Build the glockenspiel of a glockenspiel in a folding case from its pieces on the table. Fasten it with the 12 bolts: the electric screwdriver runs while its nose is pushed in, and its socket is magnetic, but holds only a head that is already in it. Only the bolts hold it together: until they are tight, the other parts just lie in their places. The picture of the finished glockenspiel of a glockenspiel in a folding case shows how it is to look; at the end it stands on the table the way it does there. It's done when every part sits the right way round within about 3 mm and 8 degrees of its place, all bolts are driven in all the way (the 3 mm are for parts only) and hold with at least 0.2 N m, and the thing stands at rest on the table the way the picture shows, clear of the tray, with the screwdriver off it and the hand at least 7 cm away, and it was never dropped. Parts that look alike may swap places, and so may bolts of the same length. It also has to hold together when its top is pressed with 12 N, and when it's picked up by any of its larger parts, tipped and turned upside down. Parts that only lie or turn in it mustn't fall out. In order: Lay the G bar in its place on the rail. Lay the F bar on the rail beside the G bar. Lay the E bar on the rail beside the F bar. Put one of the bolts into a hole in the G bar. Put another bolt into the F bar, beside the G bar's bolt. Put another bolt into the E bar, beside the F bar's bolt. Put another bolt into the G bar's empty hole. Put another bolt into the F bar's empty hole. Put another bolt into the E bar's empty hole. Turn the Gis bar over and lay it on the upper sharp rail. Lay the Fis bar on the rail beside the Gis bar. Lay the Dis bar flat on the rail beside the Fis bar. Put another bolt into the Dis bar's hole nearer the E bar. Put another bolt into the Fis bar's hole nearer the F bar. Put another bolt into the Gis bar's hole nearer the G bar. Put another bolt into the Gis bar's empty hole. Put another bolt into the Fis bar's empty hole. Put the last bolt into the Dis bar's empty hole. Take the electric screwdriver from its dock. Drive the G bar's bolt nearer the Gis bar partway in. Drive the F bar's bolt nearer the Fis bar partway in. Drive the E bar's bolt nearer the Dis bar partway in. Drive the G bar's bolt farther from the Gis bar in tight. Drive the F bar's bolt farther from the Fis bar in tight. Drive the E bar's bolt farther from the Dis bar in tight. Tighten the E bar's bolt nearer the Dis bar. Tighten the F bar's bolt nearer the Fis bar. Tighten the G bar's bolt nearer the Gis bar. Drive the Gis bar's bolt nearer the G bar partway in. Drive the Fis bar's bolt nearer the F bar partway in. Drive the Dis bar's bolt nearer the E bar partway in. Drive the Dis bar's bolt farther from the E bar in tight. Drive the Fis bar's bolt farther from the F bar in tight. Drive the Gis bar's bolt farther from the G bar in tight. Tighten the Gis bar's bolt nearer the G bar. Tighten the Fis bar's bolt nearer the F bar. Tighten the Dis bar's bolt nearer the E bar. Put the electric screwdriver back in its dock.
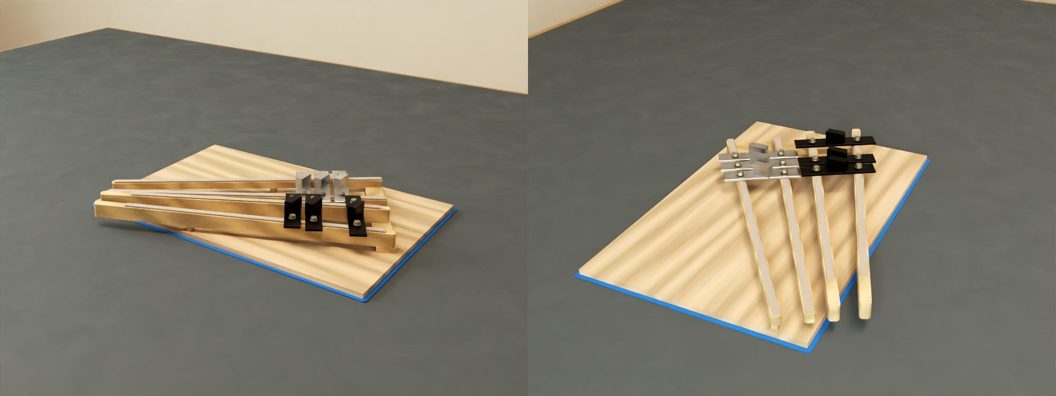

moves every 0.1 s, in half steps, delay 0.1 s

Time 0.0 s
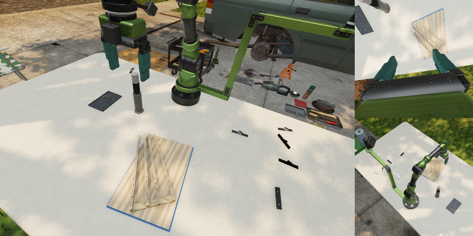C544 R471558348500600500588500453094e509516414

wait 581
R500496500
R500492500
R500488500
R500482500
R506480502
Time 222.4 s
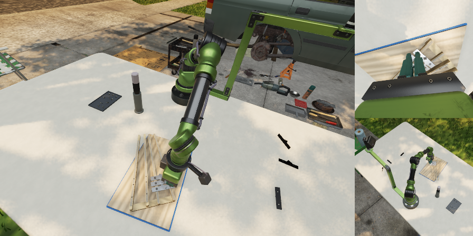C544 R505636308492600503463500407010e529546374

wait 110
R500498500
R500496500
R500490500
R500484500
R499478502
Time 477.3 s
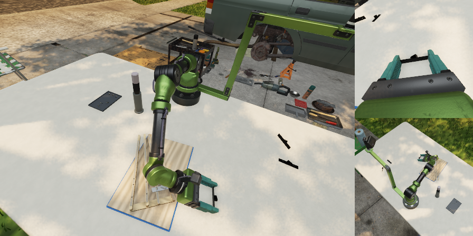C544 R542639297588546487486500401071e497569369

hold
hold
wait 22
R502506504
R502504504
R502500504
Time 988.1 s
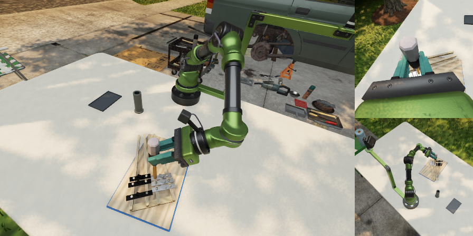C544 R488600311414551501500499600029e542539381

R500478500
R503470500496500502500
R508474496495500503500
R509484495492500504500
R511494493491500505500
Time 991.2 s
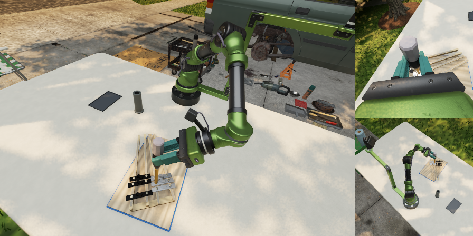C544 R491600309412547496500508600029e544539382

hold
hold
hold
hold
hold
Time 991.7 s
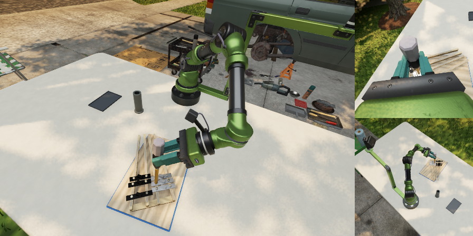C544 R491600309412547496500508600029e544540382

hold
hold
hold
hold
hold
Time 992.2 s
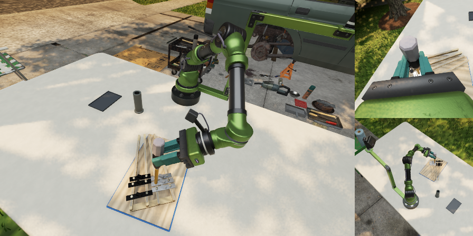C544 R491600309412547496500508600029e544540382

hold
hold
hold
R495508496505500497500
R495508491509500495500
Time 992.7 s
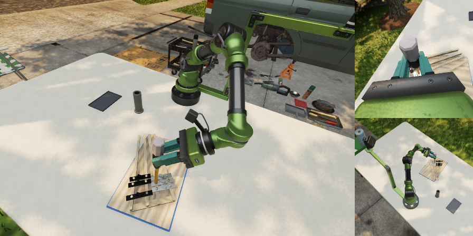C544 R491600309412547496500508600029e544540382

R493506489509500495500
R495508491508500496500
R495508493505500497500
R497508495504500498500
hold
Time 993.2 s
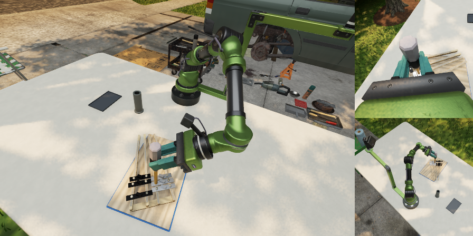C544 R489600307414551499500501600029e542542379

hold
hold
hold
hold
hold
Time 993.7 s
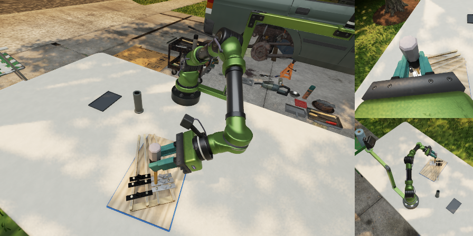C544 R489600306414551500500500600029e542543379

hold
hold
hold
hold
hold
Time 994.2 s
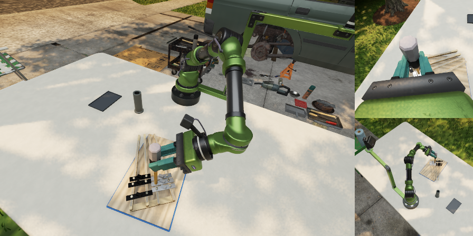C544 R489600306414551500500500600029e542543379

hold
hold
hold
hold
hold
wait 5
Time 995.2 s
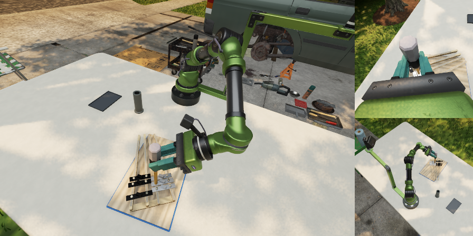C544 R489600306414551500500500600029e542543379

hold
hold
hold
hold
hold
hold
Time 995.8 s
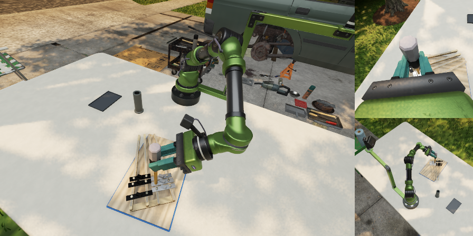C544 R489600306414551500500500600029e542543379

hold
hold
hold
hold
hold
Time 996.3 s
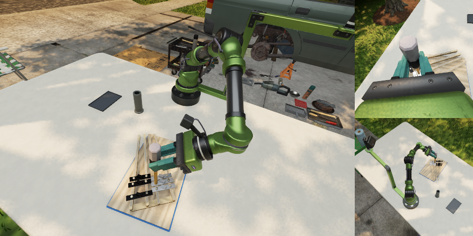C544 R489600306414551500500500600029e542543379

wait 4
R499502502
R499496502
R500486500
R500472497
R502468494497500500500
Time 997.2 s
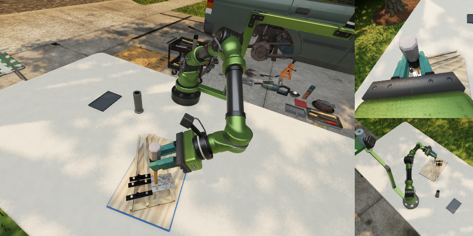C544 R489599306414551500500500600029e542542379

R505478494492500501500
R505492491492500501500
R505506491494500501500
R507514495496500502500
R504512498
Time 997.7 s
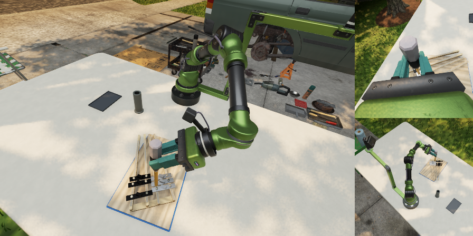C544 R490596304414551497500505600029e542542380

R500508500
R500504500
hold
hold
hold
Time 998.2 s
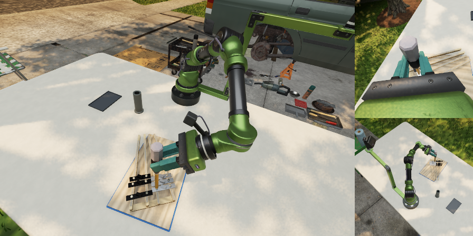C544 R491598304413550497500506600029e542542379

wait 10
R502502501
R502504501
R500506500
R500506500
R500508500
R500510500
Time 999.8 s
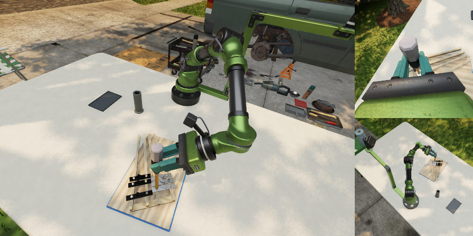C544 R491599304413550497500506600029e543543379

R500512500
R500512500
hold
hold
hold
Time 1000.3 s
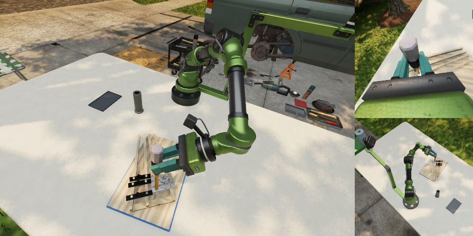C544 R491600304413549496500508600029e543543379

hold
hold
hold
hold
Re507504498
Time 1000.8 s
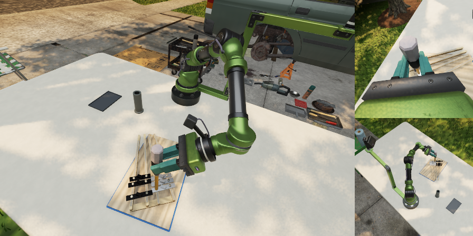C544 R491600304413549496499507600029e543543379

hold
hold
hold
hold
R500508497507500498500
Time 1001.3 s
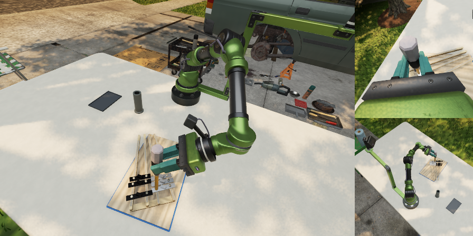C544 R491600304413549496499508600029e544544379

R495508486514500495500
R492508478518502494500
R491510475521500493500
R493510479517500495500
hold
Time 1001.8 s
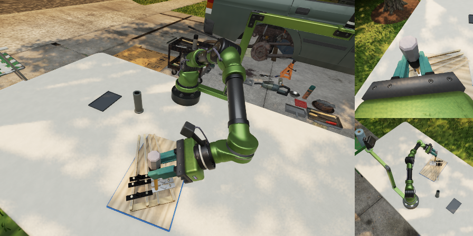C544 R490600299415552502500495600029e541550373

R500506497503500500500
hold
hold
hold
hold
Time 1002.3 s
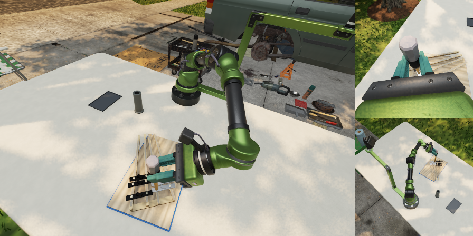C544 R489600298415553504499491600029e540553372

hold
hold
hold
hold
hold
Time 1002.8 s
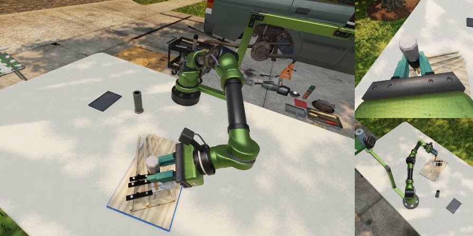C544 R489600298415553505499491600029e540553372

hold
hold
R499506504494500501500
R503506510490500503500
R505506514489500504500
